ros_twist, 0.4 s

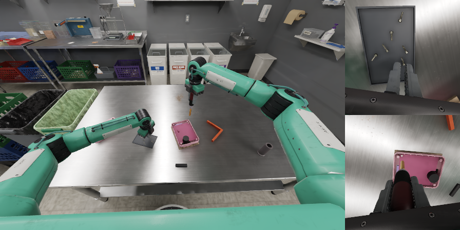R 699 -140 255, 0 0 -100, -87 -50 0, 30. L 599 140 44, 14 0 -99, 85 -52 12, 9. Base. Camera 138 -3 706, 70 -2 -72, -3 -100 0

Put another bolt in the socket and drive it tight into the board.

right_twist: {linear: {x: 0.000, y: 0.001, z: 0.000}, angular: {x: 0.00, y: 0.00, z: 0.00}}
right_gripper: {position: 0.010}
left_twist: {linear: {x: 0.008, y: 0.109, z: -0.029}, angular: {x: -0.04, y: 0.28, z: 0.37}}
left_gripper: {position: 0.009}
cmd_vel: {linear: {x: 0.000, y: 0.000}, angular: {z: 0.000}}
